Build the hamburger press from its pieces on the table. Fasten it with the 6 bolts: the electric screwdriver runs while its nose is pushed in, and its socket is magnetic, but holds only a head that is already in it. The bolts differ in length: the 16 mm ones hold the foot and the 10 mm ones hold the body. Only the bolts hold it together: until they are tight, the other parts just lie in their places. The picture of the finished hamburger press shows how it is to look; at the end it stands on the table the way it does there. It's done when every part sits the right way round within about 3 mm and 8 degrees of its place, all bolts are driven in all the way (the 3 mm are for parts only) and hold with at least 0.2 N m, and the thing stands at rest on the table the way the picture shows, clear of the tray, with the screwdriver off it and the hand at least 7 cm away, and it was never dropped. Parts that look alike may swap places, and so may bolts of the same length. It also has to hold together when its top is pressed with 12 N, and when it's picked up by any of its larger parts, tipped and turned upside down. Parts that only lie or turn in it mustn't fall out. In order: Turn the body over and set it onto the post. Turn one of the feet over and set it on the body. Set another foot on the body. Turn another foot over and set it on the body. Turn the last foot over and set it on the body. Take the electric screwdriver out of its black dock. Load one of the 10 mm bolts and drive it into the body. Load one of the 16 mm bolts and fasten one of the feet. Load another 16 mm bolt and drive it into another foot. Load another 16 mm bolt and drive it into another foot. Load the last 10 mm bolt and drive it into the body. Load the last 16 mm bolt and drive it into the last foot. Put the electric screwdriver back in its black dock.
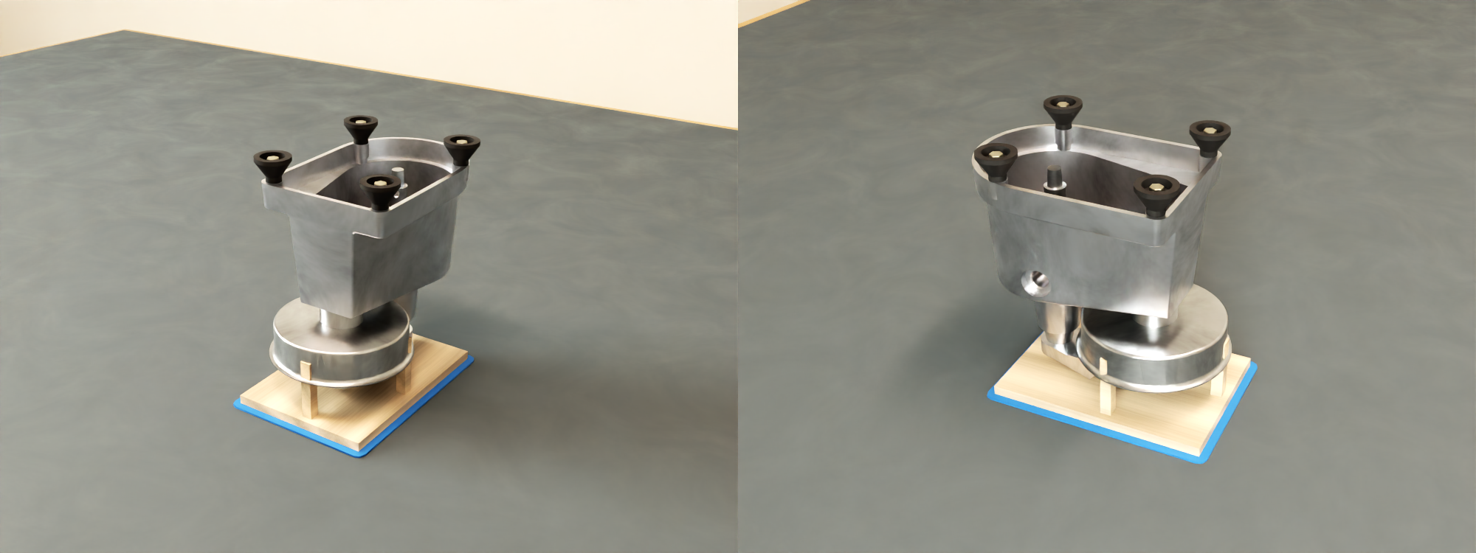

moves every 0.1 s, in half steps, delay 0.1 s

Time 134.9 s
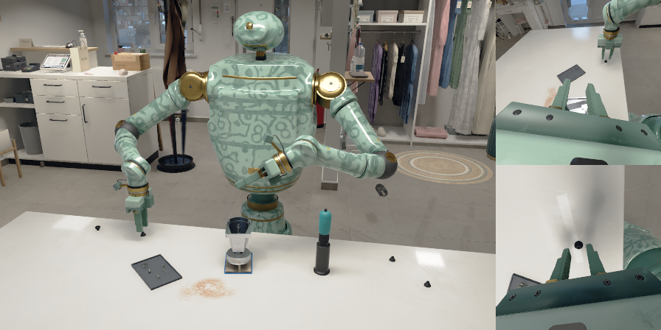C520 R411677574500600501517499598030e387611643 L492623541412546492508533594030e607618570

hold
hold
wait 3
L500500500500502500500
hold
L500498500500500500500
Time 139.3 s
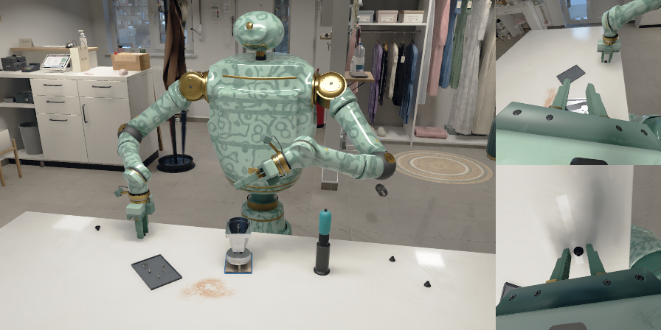C520 R411683575499600501518499598027e390614643 L491623541412546492508532594030e606618570

R502502500500500498497
hold
R502502502500500500497
hold
R502502500500500500497
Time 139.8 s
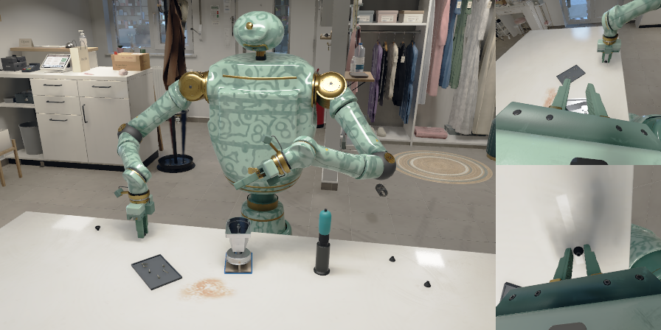C520 R411683575499600501518499598021e390614643 L491623541412546492508532594030e606618570

hold
R500502500500500500497
hold
hold
R500502500500500500496
R500502500500500500508
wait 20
R500498500
R502492500e502502502
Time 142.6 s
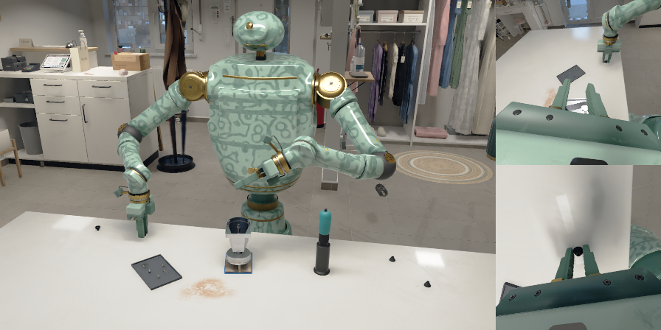C520 R411683575499600501518499598018e390614643 L491623541412546492508532594030e606618570

R504480498500502498500
R510470495499504494500
R521460490499510488500
R533452485500518480500
R548444478499528470500
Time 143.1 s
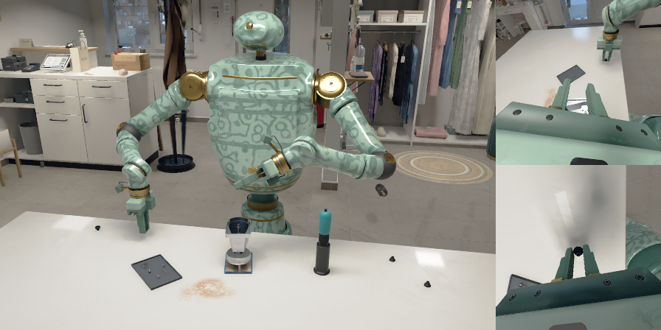C520 R414677573504600500522499598018e388612642 L491623541412546492508532594030e606618570

R565436471499536462500
R573434466504538454500
R578432460506540450500
R582432459508540449500e510514479
R584430459512540449500
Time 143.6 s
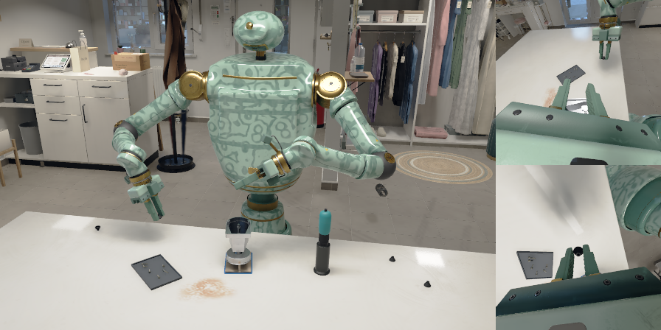C520 R430661566537593495549485586018e387610638 L491623541412546492508532594030e606618570

R582430459515538447500
R580428459519536447500
R580428461521532446500
R578426460523530446500e529528470
R576426458525526446500
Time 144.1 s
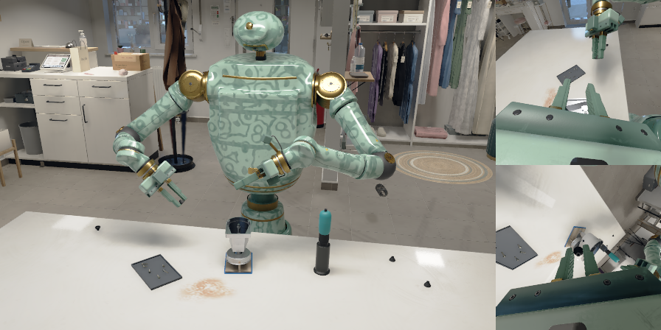C520 R452642555573567488558447561018e391614631 L491623541412546492508532594030e606618570

R576430456527522448500
R574442460526518454500
R571454466522514460500
R570470474515510471500
R568486480510508483500
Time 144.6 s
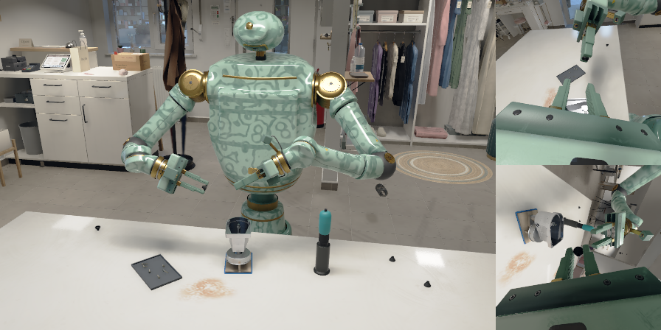C520 R471626544593533484536414535018e401622621 L491624541412546492508532594030e606618570

R559500485505504490500
R547508492
R530508497
R518506498
hold
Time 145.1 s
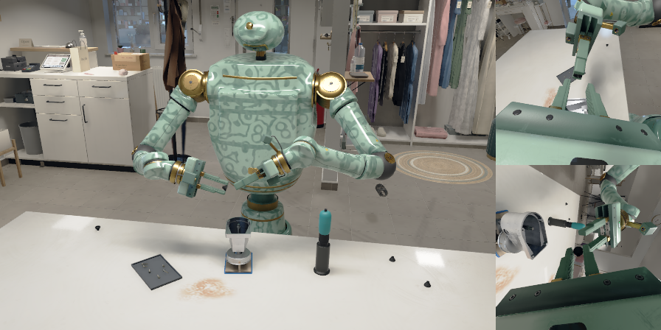C520 R485625541595525483529409530018e409627617 L491624541412546492508532594030e606618570

R502500500
hold
hold
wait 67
L498502500
L496504498
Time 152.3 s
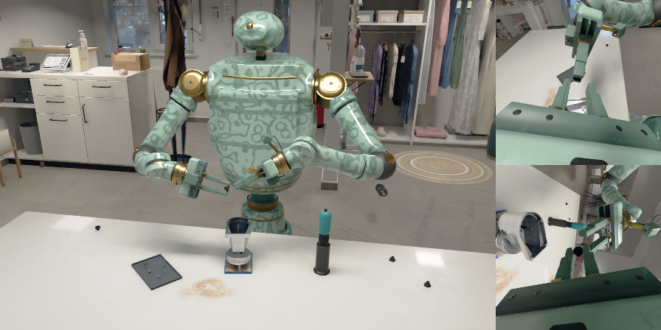C520 R487626540595525483530409530018e409627616 L491624541412546492508532594030e606618570

L490506497
L484508497e482512500
L482508496
L482508496
L486508497
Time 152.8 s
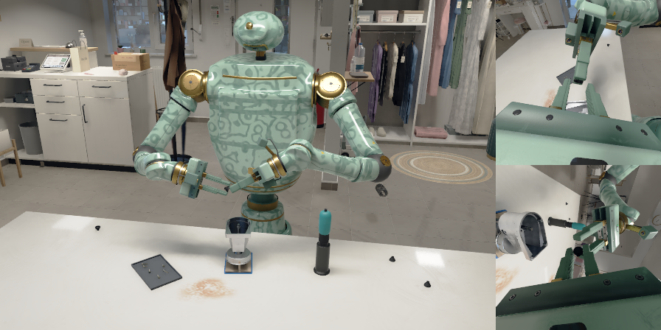C520 R487626540595525483530409530018e409627616 L488626540412546492508532594030e602620570

L490506497
hold
hold
L500498502500500500497
L500498500500500500496
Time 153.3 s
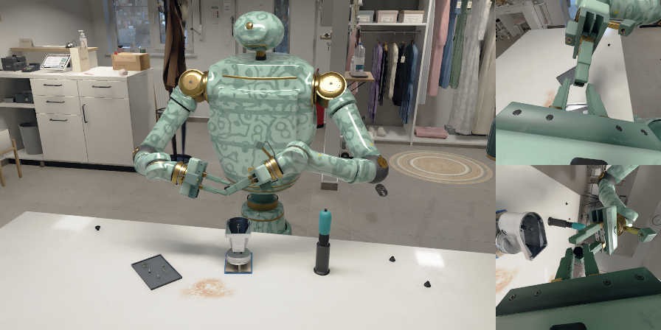C520 R487626540595525483530409530018e409627616 L486627540412546492508532594029e600621570

hold
L500498500500500500497
hold
L500500502500500500497
hold
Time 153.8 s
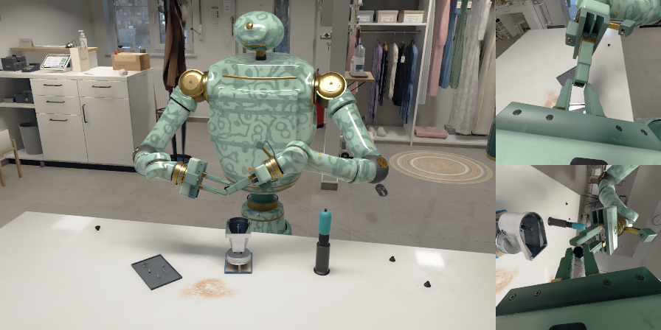C520 R487626540595525483530409530018e409627616 L486627540412546492508532594020e600621570

L500500502500500500497
hold
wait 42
R500500500500500500515
R500500500500500500510
hold
